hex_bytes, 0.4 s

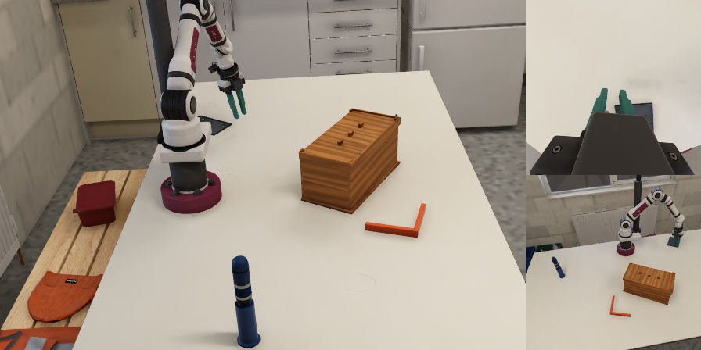R -147 909 2045, 15 99 8, -78 16 -60, 22. Camera 975, -4 49 87, 100 8 0

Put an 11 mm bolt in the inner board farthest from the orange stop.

4CE9378FC7A17AC8CABB0
